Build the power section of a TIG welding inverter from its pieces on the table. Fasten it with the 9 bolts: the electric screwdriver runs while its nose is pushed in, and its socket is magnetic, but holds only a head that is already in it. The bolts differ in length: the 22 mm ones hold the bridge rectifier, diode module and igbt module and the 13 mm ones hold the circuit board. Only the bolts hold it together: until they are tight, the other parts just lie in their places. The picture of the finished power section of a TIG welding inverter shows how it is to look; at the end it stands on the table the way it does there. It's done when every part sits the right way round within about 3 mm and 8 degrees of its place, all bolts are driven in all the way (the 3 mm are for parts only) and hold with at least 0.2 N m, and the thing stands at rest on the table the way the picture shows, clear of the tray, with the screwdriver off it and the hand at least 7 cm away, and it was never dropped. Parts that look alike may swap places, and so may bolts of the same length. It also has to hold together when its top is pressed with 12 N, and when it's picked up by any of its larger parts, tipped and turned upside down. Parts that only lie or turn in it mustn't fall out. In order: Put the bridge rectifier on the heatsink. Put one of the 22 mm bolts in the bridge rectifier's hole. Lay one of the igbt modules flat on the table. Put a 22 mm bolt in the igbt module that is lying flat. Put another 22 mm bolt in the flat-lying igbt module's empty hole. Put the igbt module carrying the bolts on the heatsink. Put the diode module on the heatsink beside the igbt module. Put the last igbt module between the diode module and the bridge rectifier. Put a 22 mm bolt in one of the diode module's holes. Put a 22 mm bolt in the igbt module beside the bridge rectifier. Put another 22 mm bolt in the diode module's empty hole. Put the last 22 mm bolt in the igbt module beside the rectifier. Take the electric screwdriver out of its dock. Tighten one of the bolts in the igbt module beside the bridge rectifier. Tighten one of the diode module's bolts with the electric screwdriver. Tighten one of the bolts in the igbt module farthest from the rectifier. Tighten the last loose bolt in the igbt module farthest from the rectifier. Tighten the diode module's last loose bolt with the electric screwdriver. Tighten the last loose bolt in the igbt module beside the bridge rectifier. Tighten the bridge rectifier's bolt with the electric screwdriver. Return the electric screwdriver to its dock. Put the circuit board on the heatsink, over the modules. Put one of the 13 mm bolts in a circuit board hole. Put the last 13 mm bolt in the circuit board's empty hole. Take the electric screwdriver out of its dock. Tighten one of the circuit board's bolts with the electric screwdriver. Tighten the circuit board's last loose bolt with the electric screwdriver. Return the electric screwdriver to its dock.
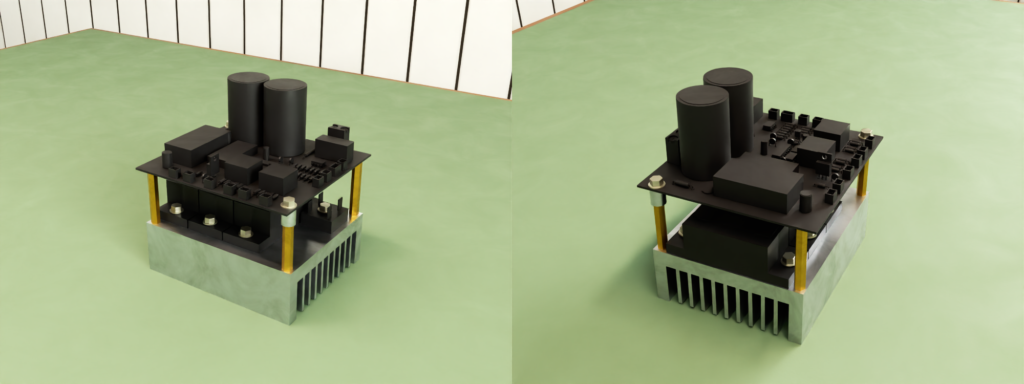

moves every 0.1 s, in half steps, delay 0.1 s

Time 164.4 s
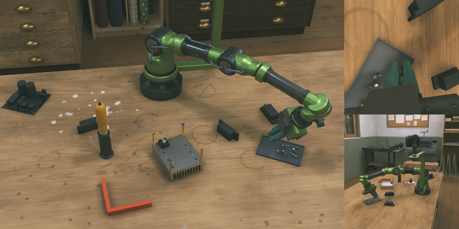C541 R585759516456585530473456586011e550702546

R508500520525476486500
R508500520525476486500
R509500522523476485500
R507498522523476485500
R508496520522476484500
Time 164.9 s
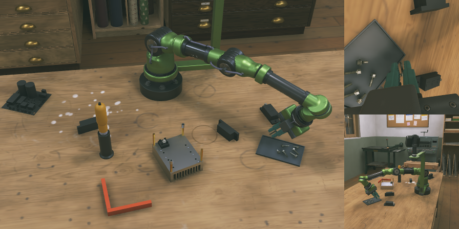C541 R588759521459582539448444565011e550703546

R508498520523478482500
R509498518523478482500
R507500517523478482500
R508498520523478482500
R508496520523478482500
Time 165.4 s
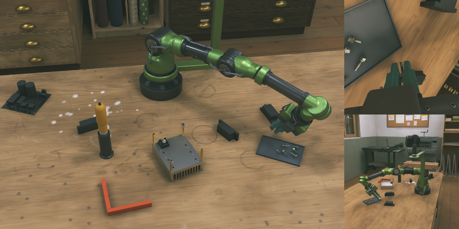C541 R590758526463579548428443539011e549704545

R508498520522476480500
R510498521522476480500
R510496521522478480500
R507498522522480480500
R506498519523480478500
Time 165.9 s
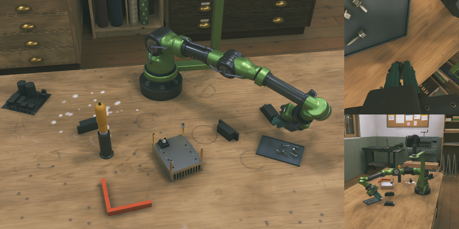C541 R592758532466575557412453510011e549705545

R507498517521480477500
R508498520521480477500
R508498520521480477500
R508498520519480476500
R508498520519480476500
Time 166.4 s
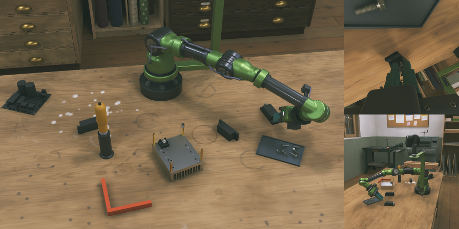C541 R594757538471569566404476483011e548704544

R509500518519482476500
R507506517517484480500
R504512513514486482500
R504516509509490487500
R502518505505496494500
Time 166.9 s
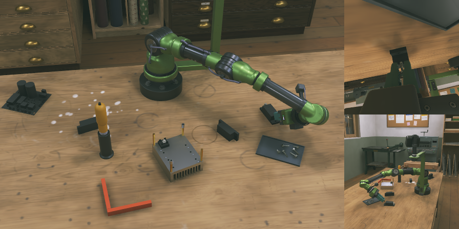C541 R596759542473565571405496468011e548706543

R501518503502498496500
R500514500
hold
hold
hold
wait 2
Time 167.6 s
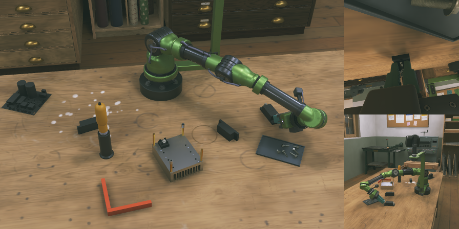C541 R596762542474564572406499466011e548708543

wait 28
R500504500
R500508500
R500510500
R500510500
R499508502
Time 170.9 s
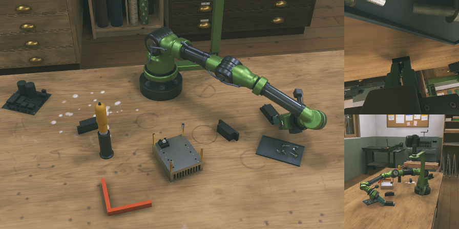C541 R596763542474564572406499466011e548709543

R499506502
hold
hold
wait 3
R500502500500498500514
R500502500500498500505
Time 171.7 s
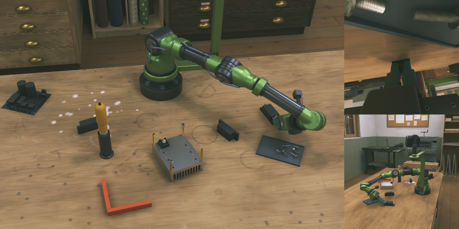C541 R596764542474564572406499466011e548709543

R500500500
hold
hold
R501494498
R502484496
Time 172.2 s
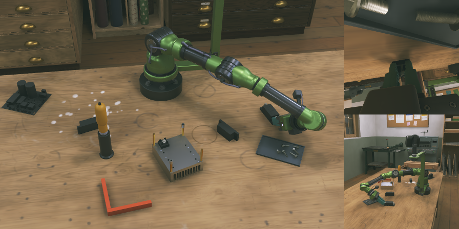C541 R596764542473564572406499465016e548710543

R501470494
R502462492
R502466492
R501476494
R501488498
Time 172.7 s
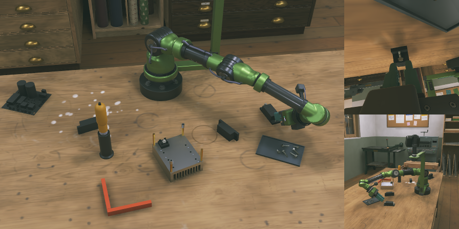C541 R596756540473564572406499466016e549709544

hold
hold
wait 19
R498500499
R497498501496500498500
R498498504491500495532e474454480
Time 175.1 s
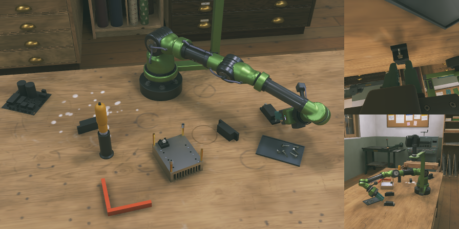C541 R596756540473564572406499466016e549709545

R499500511485500494500
R496500516477500493500
R495498518471502490500
R495498518470502489500
R495498518470500489500
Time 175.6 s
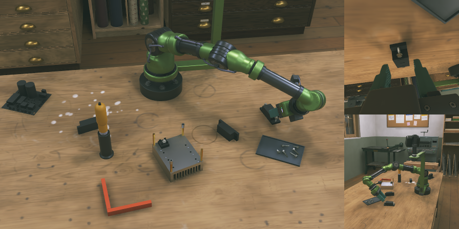C541 R595755544477577560406499466048e540690540

R494498520471500487500
R494498517471500487500
R494496517471500490500
R494496515473500491500
R495496513479500494500
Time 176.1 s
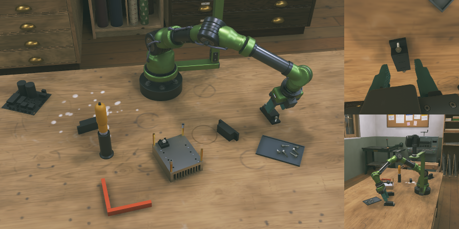C541 R593755549487592536406500466048e531672544

R498496508485500494500
R500498504490500497500
hold
hold
hold
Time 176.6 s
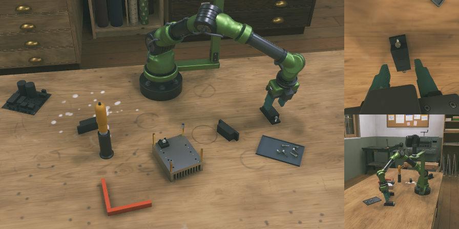C541 R593754551491597524406499466048e529665548

hold
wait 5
R500504500
R499512502
R498524504
R499536506
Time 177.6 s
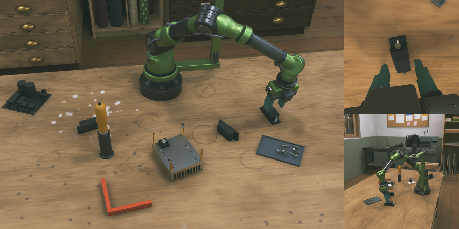C541 R593756551490597524406499466048e529666548

R499540506
R497538505501500498500
R497530505
R498520504
R500512504
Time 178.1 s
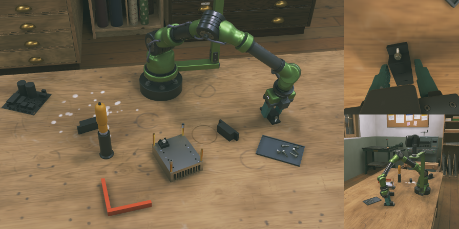C541 R592765553491596525406500466048e531670546

hold
R500500500
R498500499500500500472
hold
R500500500
hold
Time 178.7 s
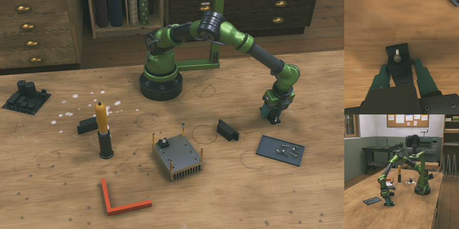C541 R592766553491596525406500466046e531670546

hold
hold
hold
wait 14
R500494500
R500488500
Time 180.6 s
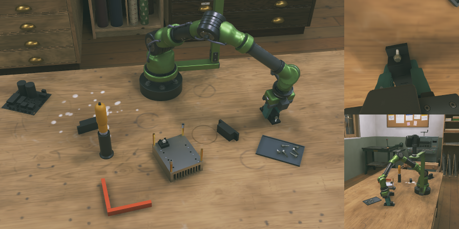C541 R592766553491597525406500466034e531670546

R499476497500502500500
R496462494e486484502
R489450481499508502500
R480446465497516501500
R471446447497524501500
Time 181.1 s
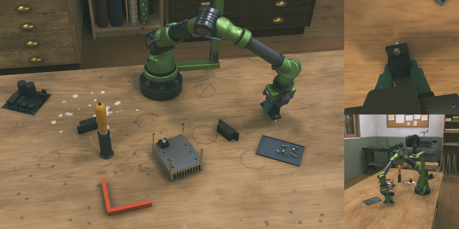C541 R591758551491597525405499469034e528666547

R461452431497528501500
R454456423496532500500
R448460422496536500500
R443466423496538500500
R438472423497538501500
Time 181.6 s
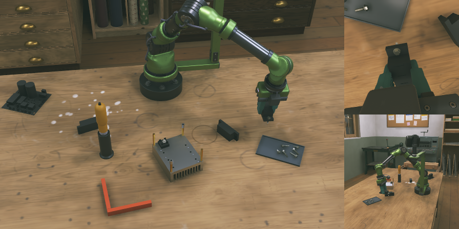C541 R580745533498597523400499496034e516658548

R434476428497538501500e454486499
R432478431497538501500
R427480436498536499500
R422480437498538499500
R417482442498538499500
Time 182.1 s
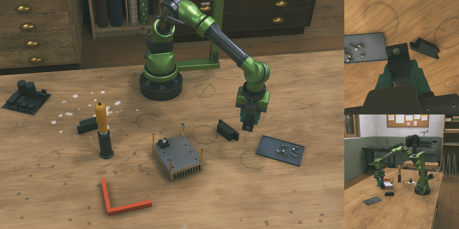C541 R562739513506598520405500532034e503654549

R417482446501538498500
R416486450501538498500
R414490453501536498500
R413496460501536498500
R410500465504538497500
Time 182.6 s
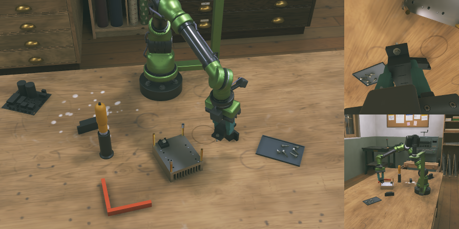C541 R539735499514598516422501563034e493650551

R410506470504538497500e460500504
R411510472504536497500
R420516477504532497500
R433522481503526499500
R455526486501518498500
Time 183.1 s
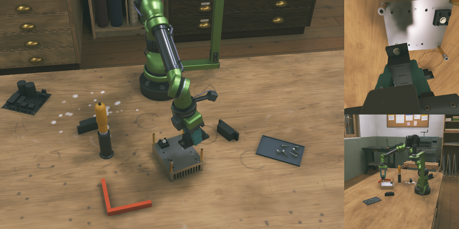C541 R516737490522597513448500586034e483650552

R477530488501510498500
R493534487
R504534488
R506530492
R504524493
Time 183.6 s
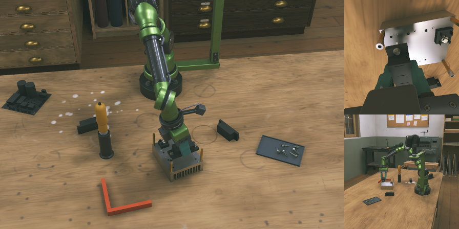C541 R510745487524596512456500590034e481654548

R503518495
R502512496
R501506498
hold
R502500501
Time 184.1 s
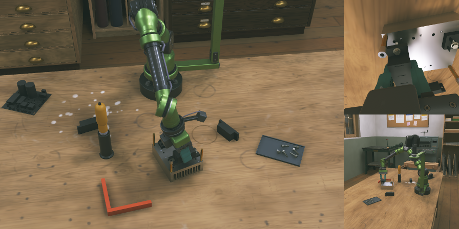C541 R510750486524596512456500590034e481656545

hold
R500500500
R500500500500502500500
hold
R500498500500500500500
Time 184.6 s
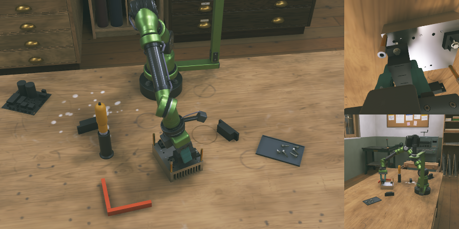C541 R511750486524596512457500590034e481656545

hold
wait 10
R500504496
R502510492
R502512492
R500510496
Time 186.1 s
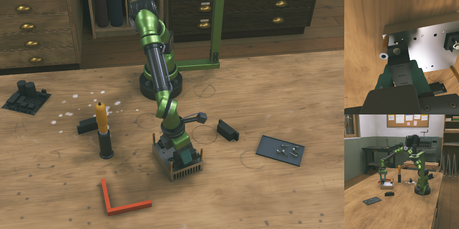C541 R511751485524596512457500590034e481657544

R498508499
R500508500
R500508500
R500510500
R500510500
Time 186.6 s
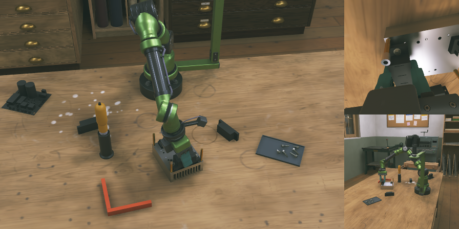C541 R511754484524596512457500590034e481658543

R500508500
R500506500
hold
R500504500500500500500
hold
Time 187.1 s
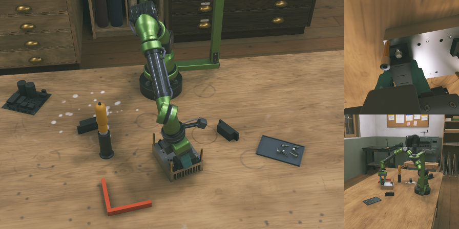C541 R511755484524596511457500590034e481659542

hold
R500504500500500500514
R500504500500500500507
hold
hold
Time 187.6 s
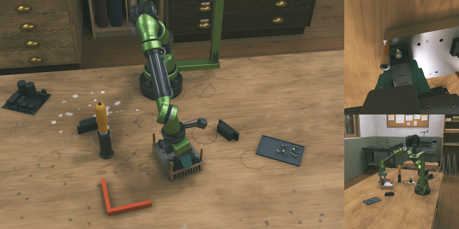C541 R511755484523597512457500590036e481659542

R500500500
R497494501
R496488500
R495478497
R494466495
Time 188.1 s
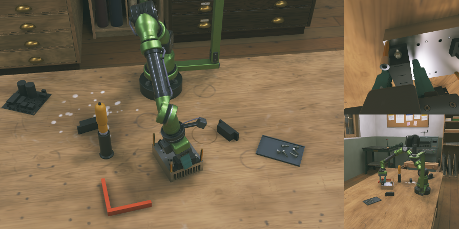C541 R510754484524596512457500590041e481659542

R491460495
R493458496
R495464497
R496474498
R498486499
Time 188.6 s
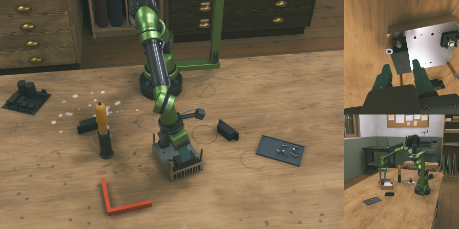C541 R509744483524597511457500590041e481655546

hold
hold
hold
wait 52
R503498504
R507494508501498498500
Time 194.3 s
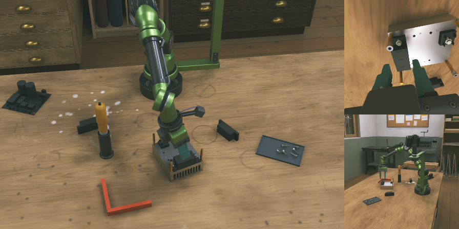C541 R508743483524597512457500590041e481655546

R517488520505496496538
R530482533505494494500e496488516
R542482546507492490500
R550488557508492488500
R557496565509490487500
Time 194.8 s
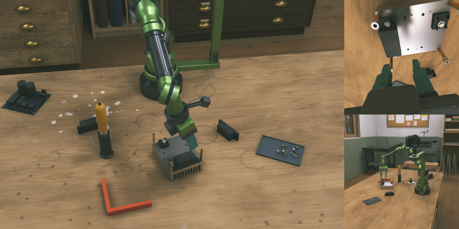C541 R516739492529594517453498588046e481652550

R557506568510488485500
R557516569510490485500
R556524567509490487500
R557532565509490487500
R557542561507490486500
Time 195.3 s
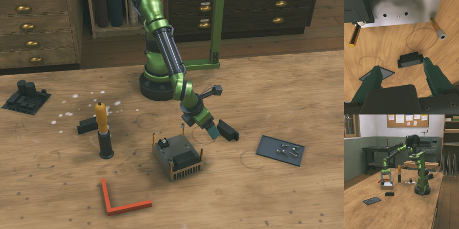C541 R531743510538588528444498583079e483649554

R549550554507492486500
R539548542505494489500
R529540531504496493500
R519528521503498495500
R508516511502498496500
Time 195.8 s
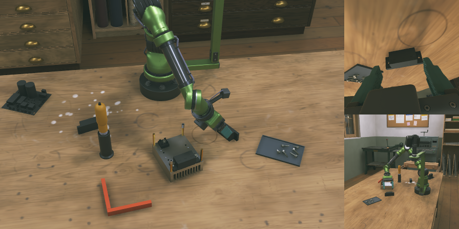C541 R542755522544582535439499579079e483653548

R503506504
hold
hold
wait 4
R500502500
R504508502
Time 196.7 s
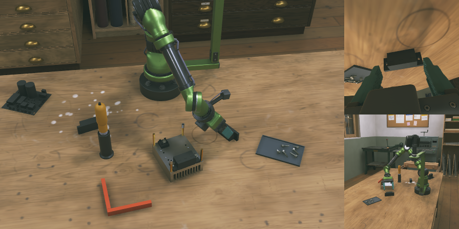C541 R543756523545582536438500579079e483654547

R508518506
R511528510
R514534512
R514532512e501518480
R512524511
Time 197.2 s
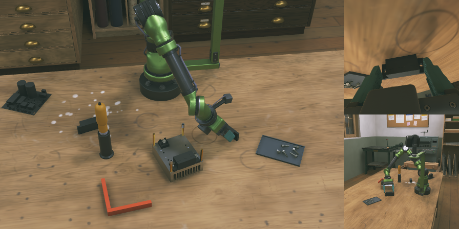C541 R546762525545582536438499579079e484657543

R508516506
R505510503
hold
hold
R500500500500500500472
hold
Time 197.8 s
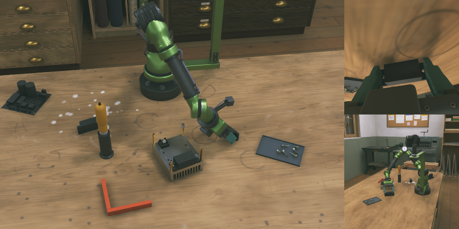C541 R547766527545582536438500579079e484660541

hold
hold
hold
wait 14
R500498500
R500492500
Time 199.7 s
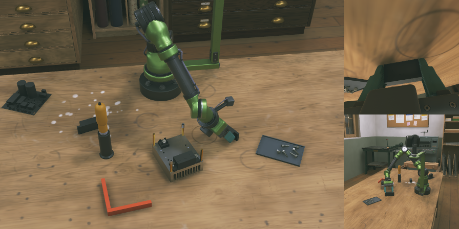C541 R547766527545582536438500579064e484660541

R500486500
R498480499498500504500
R498476499497502510500
R497478496497506519500
R495482493496508525500
